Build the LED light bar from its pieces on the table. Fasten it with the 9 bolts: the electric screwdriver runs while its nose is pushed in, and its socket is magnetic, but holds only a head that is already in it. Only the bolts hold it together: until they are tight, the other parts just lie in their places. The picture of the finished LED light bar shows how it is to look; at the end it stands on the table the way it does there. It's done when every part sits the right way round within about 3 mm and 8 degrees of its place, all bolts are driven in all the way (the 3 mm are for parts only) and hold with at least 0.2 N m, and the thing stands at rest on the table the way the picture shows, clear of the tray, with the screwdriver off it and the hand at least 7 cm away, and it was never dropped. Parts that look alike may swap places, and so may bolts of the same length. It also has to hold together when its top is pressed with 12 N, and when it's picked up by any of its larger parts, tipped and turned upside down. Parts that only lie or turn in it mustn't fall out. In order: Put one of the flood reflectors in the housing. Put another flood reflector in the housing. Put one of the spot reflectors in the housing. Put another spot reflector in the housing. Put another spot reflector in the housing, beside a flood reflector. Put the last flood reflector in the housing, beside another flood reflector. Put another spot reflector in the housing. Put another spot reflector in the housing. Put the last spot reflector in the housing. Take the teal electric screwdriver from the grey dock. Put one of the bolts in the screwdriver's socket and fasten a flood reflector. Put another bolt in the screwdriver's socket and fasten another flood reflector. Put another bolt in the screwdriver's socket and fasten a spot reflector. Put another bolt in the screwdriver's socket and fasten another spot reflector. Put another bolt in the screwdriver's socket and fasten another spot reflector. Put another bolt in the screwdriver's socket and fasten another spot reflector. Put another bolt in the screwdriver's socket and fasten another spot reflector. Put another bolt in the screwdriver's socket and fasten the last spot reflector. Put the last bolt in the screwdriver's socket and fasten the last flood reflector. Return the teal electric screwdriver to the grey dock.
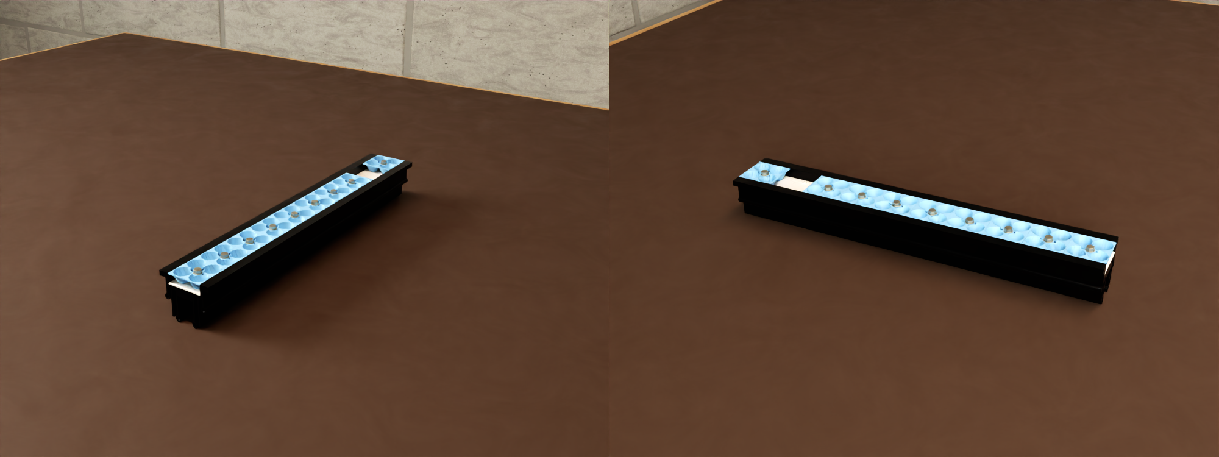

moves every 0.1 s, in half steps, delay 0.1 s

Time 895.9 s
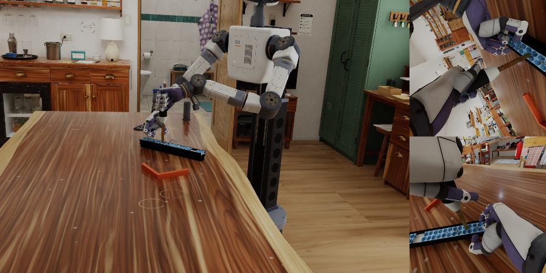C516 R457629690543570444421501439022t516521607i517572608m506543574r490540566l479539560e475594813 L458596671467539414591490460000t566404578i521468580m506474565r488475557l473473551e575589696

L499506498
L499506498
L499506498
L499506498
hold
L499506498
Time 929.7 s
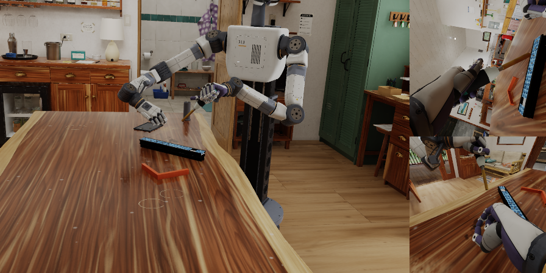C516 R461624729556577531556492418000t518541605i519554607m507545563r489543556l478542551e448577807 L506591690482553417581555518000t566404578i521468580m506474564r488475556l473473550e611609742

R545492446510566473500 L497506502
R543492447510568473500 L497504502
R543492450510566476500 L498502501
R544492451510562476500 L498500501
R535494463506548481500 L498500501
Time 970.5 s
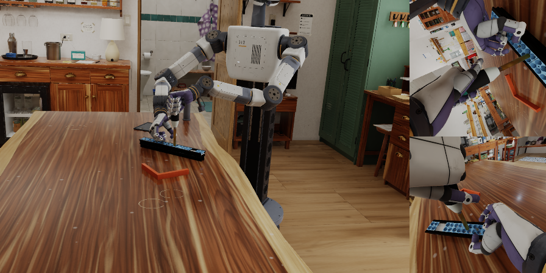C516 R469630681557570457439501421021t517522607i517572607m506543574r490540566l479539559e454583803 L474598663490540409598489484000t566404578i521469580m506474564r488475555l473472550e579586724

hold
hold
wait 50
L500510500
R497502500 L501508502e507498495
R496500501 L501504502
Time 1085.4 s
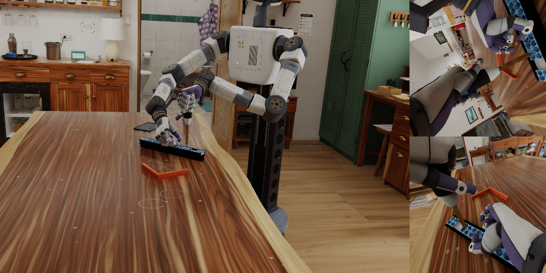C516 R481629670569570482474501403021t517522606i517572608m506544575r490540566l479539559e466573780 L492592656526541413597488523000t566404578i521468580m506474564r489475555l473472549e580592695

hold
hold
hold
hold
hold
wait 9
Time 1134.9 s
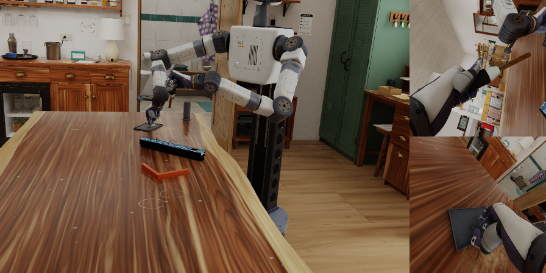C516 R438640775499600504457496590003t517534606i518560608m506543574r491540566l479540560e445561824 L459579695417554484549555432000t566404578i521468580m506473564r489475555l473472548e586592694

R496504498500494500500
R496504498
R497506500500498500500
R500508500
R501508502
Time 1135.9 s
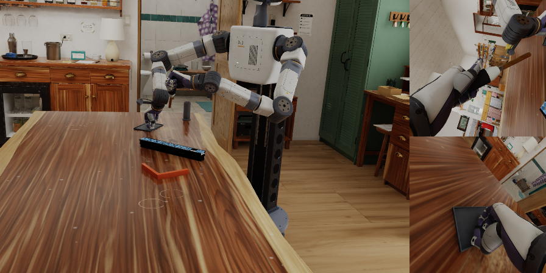C516 R437643774499600504453496588002t517534606i518560608m506543574r491540566l479540560e446562824 L460579695417554484549555432000t566404578i521468580m506473564r489475555l473472548e586592694

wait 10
Ri500500499
hold
hold
Ri500500501
R502500499i500500501
R502504499
hold
R501506502
Rt500501500i500499500
R501504502t500503499i500497499m500500499r499500499l500500499
Rt501505498i501494498m500500497r500500497l500500497
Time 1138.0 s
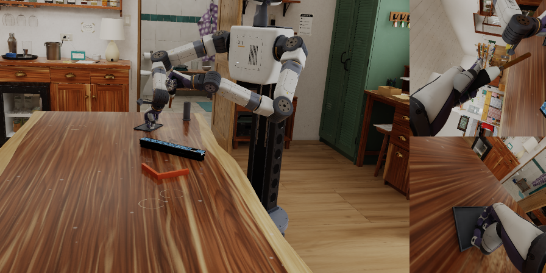C516 R437643774499600503453497588002t517534606i518560608m506543574r491540566l479540560e446563824 L460579695417554484549555432000t566404578i521468580m506473564r489475555l473472548e586592694

Rt501505498l501500497
R500502500t501504498i501496498m500500497r500500497
Rt500503499i500497499m500500497r500500497l501501498
R500502500m500500497l500500498
R500502500t500502500m500500497r500500497l500500498
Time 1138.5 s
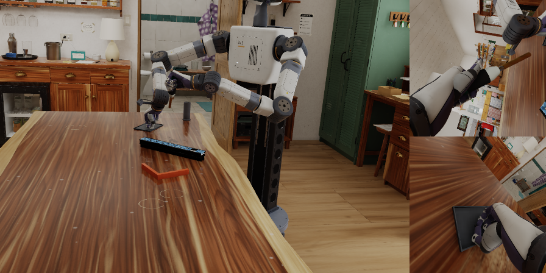C516 R437644774499600504453496588000t518540604i519554605m506543570r490540562l479540556e446563824 L459579695417554484549555432000t566404578i521468580m506473564r489475555l473472548e586592694

Rt500503499i500497499m500500497r500500497l500500498
Rm500500497l500501498
R500504500t500502500i500497500m500500497r500501498l500501498
Ri500498500m500501498l500501498
Rt500503499i500497499m500501498r500501499
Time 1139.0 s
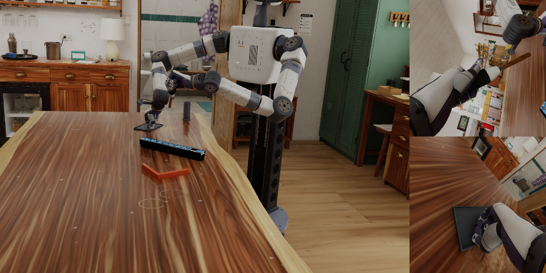C516 R437644774499600504453496588000t518540604i519554606m506543565r490540558l479541553e446563823 L460579695417554484549555432000t566404578i521468580m506473564r489475555l473472548e586592694

R500504500r499501499l500501498
Rt500504499i500496499m500501499
R500502500r499501499
Rr500501499
Ri501495498r500502499
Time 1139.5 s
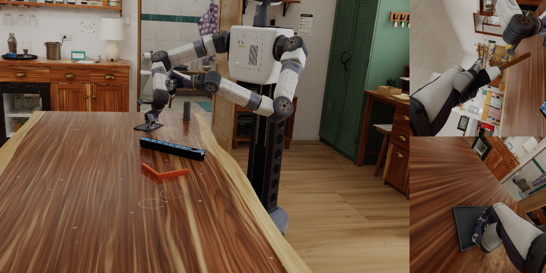C516 R437644774499600504453496588000t518540605i519554606m506545563r490541557l478542551e446563824 L460579695417554484549555432000t566404578i521468580m506473564r489475555l473472548e586592694

hold
Rt501504498
hold
Re555608542
Rt500504498
R498504511500502500500t500503499i501496498
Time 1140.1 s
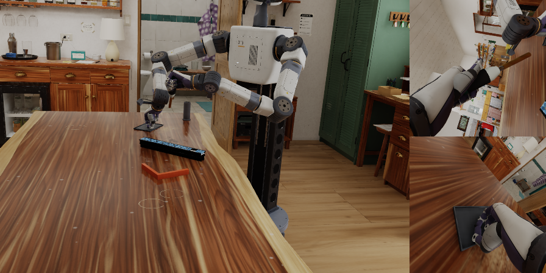C516 R438643773499600503452497588000t518541605i519554607m506545563r490543556l478542551e448567825 L460579695417554484549555432000t566404578i521468580m506473564r489475555l473472548e586592694

Rt500502500i500498499m500500502r500499501l500499502
Rm500499503r500499502
Rr500499503l501499503
Rm500500502
hold
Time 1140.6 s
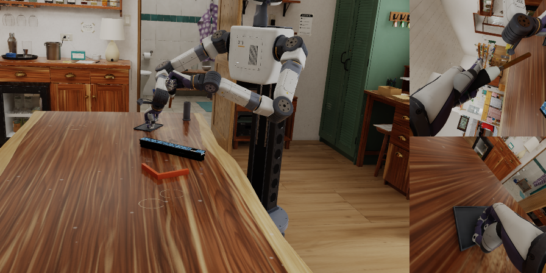C516 R437643774499600503453497588000t518541605i519554607m506544565r490542558l478541553e453576829 L460579694417554484549555432000t566404578i521468580m506473564r489475555l473472548e586592694

Rm500500501
Rm500500501
hold
Ri501497499
hold
hold
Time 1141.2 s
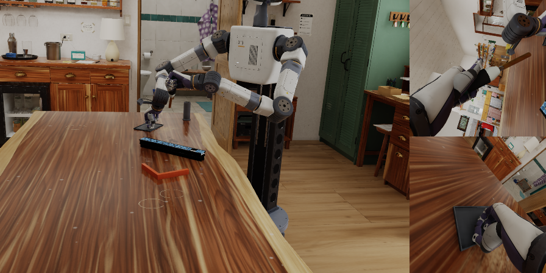C516 R437643774499600503453497588000t518541605i519554607m507544567r490542559l479541554e453576829 L460579695417554484549555432000t566404578i521468580m506473564r489475555l473472548e586592694

hold
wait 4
Ri500497498
hold
hold
hold
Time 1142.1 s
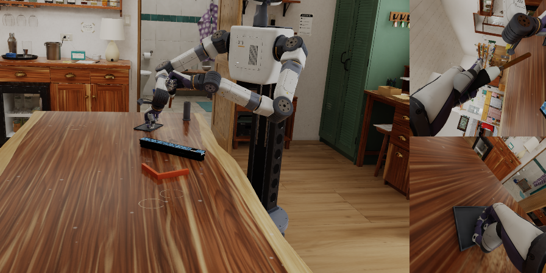C516 R437643774499600503453497588000t518541605i519554607m507544567r490542559l479541554e453576829 L460579695417554484549555432000t566404578i521468580m506473564r489475555l473472548e586592694

hold
hold
R501502502 L497500507
R501498502 L495504513
R501488502500498500500 L487508526
R503476500498496504500 L482512540
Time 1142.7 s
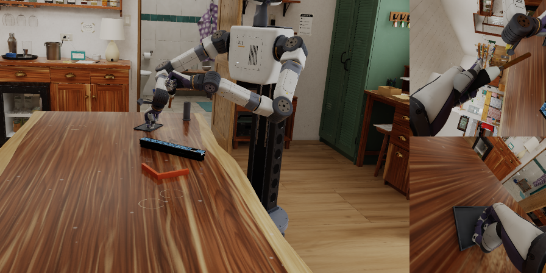C516 R438643774499600503453497588000t518541605i519554607m507544567r490542559l479541554e453576829 L459579696417554484549555432000t566404578i521468580m506473564r489475555l473472548e585593694

R509452496493486510500 L477518553
R516432491487474516500 L472522564e479510522
R519432489480464520500 L474522563e481502511
R521448485472458520500 L476518559
R523466481466454517500 L479516549
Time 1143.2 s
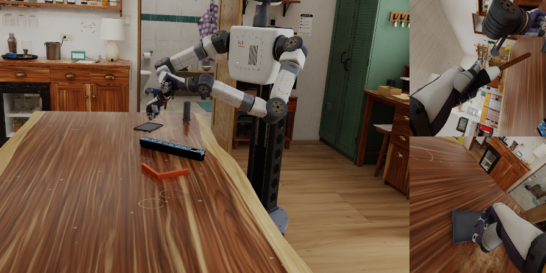C516 R440631772490599493439499579000t518541605i519554607m507544567r490542559l479541554e450571835 L453584709417554484549555432000t566404578i521468580m506473564r489475555l473472548e581595699

R523480481460452513500 L481514543502500499500
R523490481459450512500m500500499 L489514533
R525494480459450512500e509464572 L495512523
R525494477458450513500 L499510516
R523492477458450513500 L499510513
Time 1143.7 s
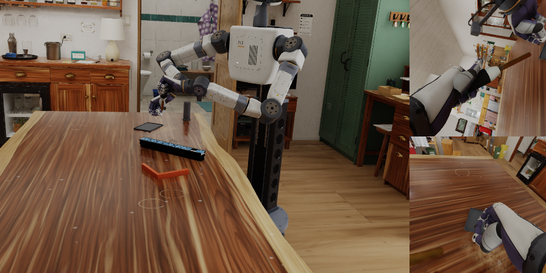C516 R446625765489587452409511540000t518541605i519553607m507544566r490542559l479541554e452562856 L448589720417554484549555432000t566404578i521468580m506473564r489475555l473472548e577598705

R520494480458450513500 L498510511
R519496482458450513500 L500510510
R516496481459452512500 L500510510
R516496481461454511500 L499508508
R513498484470464509500m500500501e517504524 L497504507
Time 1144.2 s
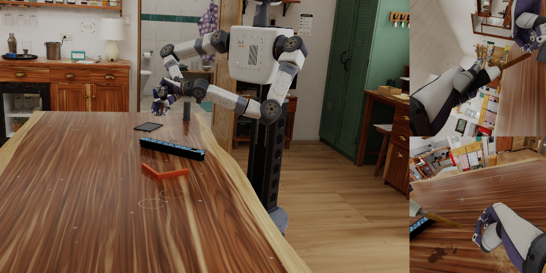C516 R452622758508563423400506494000t518541605i519553607m507544566r490542559l479541554e456555868 L448592722417554484549555432000t566404578i521468580m506473564r489475555l473472548e577599707

R509502489482476506500e525522524
R502502496490488503500 L501500502
hold
hold
hold
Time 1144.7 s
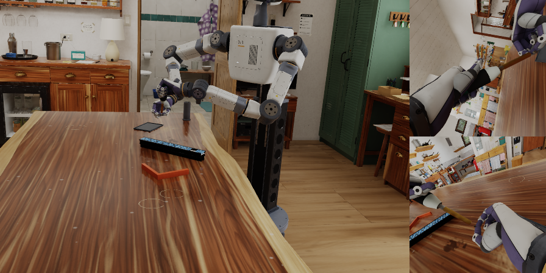C516 R454622756519553417402501478000t518541605i519553607m507544567r490542559l479541554e459558872 L448592723417554484549555432000t566404578i521468580m506473564r489475555l473472548e577599707

hold
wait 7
Rt501502499
hold
hold
hold
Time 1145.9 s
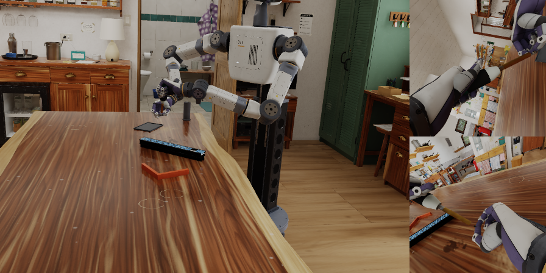C516 R454622756518553417402501479000t518541605i519553607m507544567r490542559l479541554e459558872 L448592723417554484549555432000t566404578i521468580m506473564r489475555l473472548e577599707

hold
L501500502
L500504503
L501506504
R500498500 L500506507
L500506507
L500506507
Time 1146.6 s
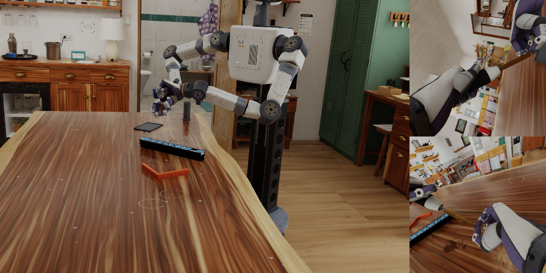C516 R454621756518553417402501479000t518541605i519553607m507544567r490542559l479541554e459558872 L448593724417554484549555432000t566404578i521468580m506473564r489475555l473472548e577599708

hold
L501500504
L498498504
Rt500503499i500496498 L497500502
Rm500500499r500500499l500500499 L496502501
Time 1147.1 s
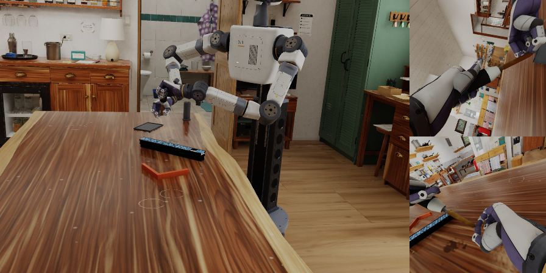C516 R454621756518553417402501479000t518541605i519553607m507544567r490542559l479541554e459558872 L447594725417554484549555432000t566404578i521468580m506473564r489475555l473472548e577600708

Ri501496498 L499504498
Ri501495497m500500498 L500502497
Rt501504498r500501499 L505502497
R503498500500502503500t501505498i501494497m500501498r500501498l500501499 L506500501500498497500
R504498502499506506500e508516504 L505500504501496494500
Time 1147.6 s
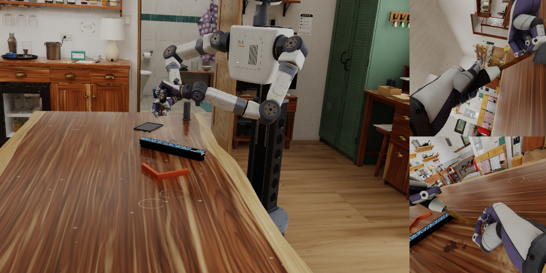C516 R454622756518553417402501479000t518541606i519553607m507544565r490542558l479541553e459558872 L447595725418554484549555432000t566404578i521468580m506473564r489475555l473472548e577599708

R502500503499510508500l500501499 L502498506500494493500
R501500502498514511500m500500499e514534500 L499500506500490490500
R502498499497518517500l500500499 L499500498502486489500
R504500499496520518500 L501504494504486485500
R505498497496520518500 L503506493502484486500
